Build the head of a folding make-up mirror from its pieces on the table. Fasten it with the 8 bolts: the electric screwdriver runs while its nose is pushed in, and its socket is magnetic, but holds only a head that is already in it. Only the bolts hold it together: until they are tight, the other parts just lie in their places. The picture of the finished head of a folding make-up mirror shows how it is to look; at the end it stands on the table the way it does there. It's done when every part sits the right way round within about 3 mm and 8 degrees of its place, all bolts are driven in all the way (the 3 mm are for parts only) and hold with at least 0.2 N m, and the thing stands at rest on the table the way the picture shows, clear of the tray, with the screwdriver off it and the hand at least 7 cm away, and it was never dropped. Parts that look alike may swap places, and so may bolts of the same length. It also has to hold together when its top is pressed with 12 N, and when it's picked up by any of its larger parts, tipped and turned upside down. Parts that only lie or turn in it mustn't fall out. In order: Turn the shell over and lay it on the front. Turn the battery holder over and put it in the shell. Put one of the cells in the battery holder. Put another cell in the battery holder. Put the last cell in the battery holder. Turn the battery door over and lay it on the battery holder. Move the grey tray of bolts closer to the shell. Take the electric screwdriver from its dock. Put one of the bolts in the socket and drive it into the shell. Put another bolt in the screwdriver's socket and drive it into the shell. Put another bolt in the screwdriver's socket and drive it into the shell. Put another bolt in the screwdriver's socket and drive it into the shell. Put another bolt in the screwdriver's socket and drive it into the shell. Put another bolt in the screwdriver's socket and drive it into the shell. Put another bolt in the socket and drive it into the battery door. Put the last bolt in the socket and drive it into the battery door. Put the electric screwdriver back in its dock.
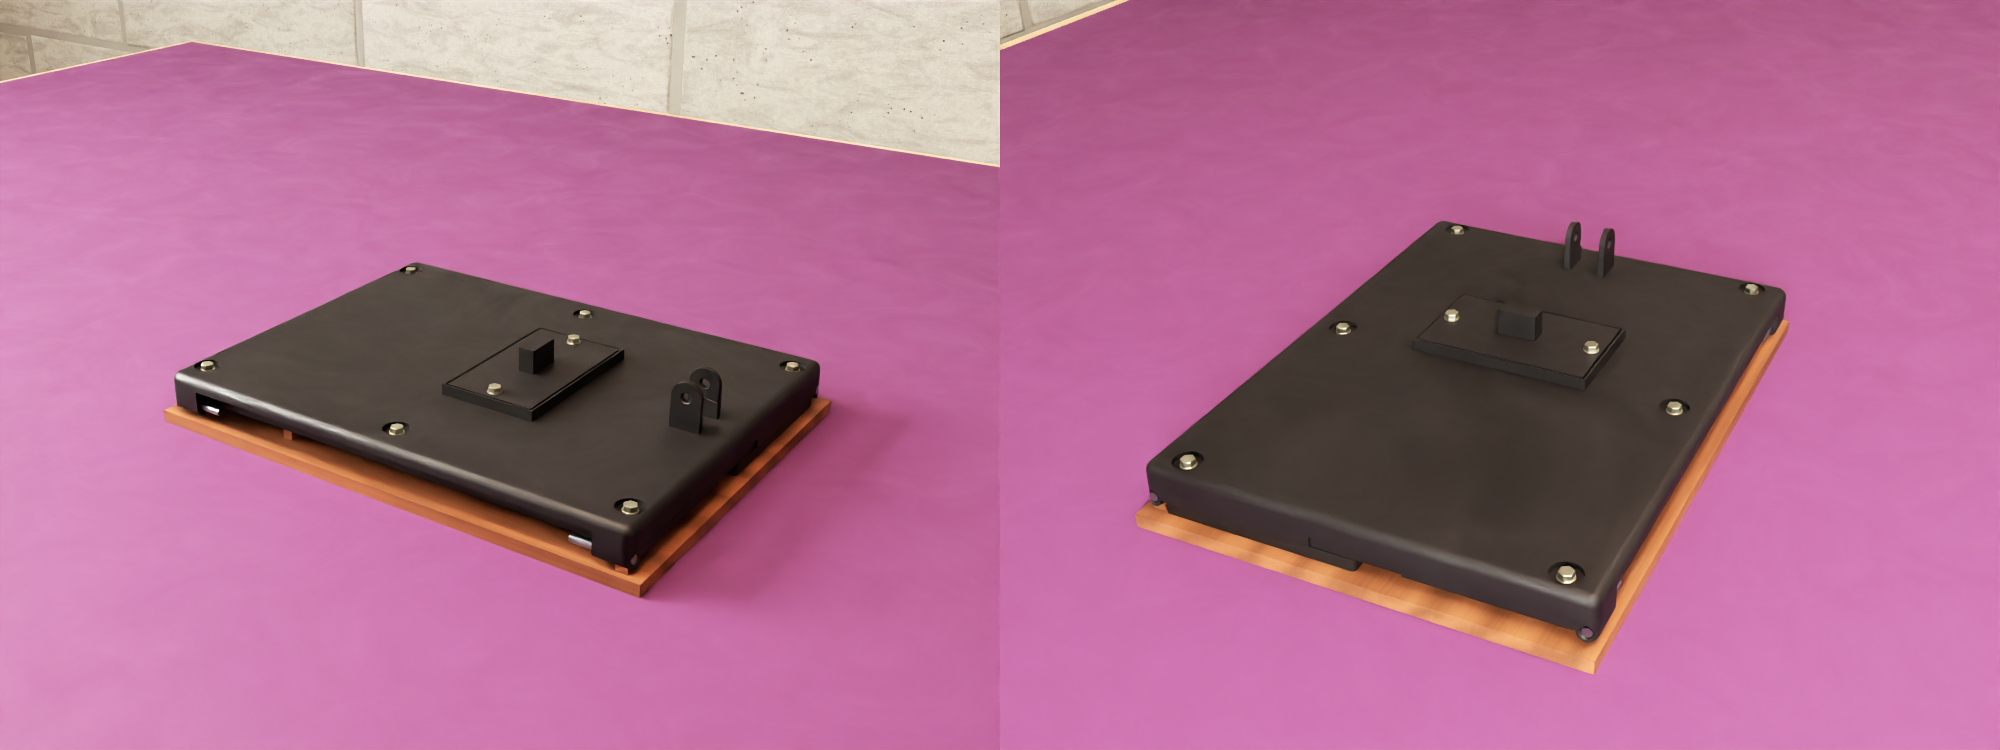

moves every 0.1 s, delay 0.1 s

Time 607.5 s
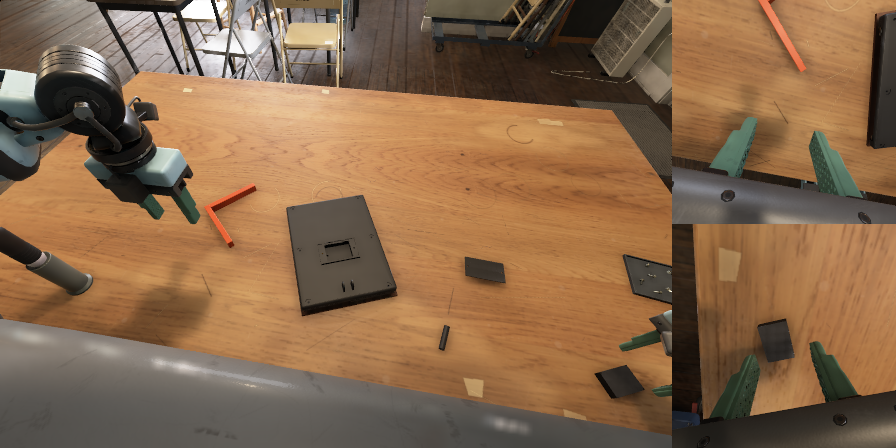C554 R624623267499600500478500597052e649544198 L438594320500600500599500486054e374539277 E509554

R502516498
R500511499
R500506500
hold
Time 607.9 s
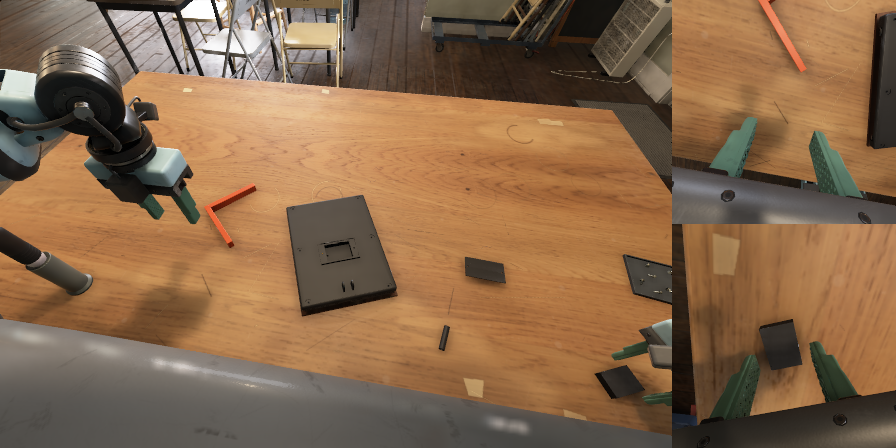C554 R624628266500600499478501597052e649544199 L438594320500600500599500486054e374539277 E509554

hold
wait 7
R500502500
R501505499
R501509499
